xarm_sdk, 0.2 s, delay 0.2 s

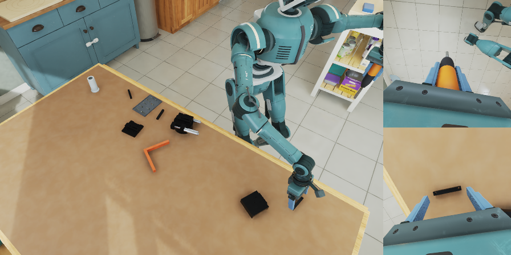R 635 -255 38, 24 8 -97, 31 -95 0, 91. L 350 290 294, 0 0 -100, -94 -34 0, 36. Base. Camera 840 -835 1019, -58 26 -77, 41 91 0
right.set_servo_cartesian([634.9, -254.9, 38.3, -180.0, -14.9, 18.1])
right.set_gripper_position(700)
left.set_servo_cartesian([349.8, 289.7, 294.2, 180.0, 0.1, -69.9])
left.set_gripper_position(276)
base.move(0.0, 0.0, 0.0)

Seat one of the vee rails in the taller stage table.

right.set_servo_cartesian([634.7, -254.9, 29.1, -180.0, -14.9, 18.0])
left.set_servo_cartesian([349.6, 289.6, 295.4, 180.0, 0.1, -69.8])
left.set_gripper_position(198)
base.move(-0.2, -0.1, 0.0)
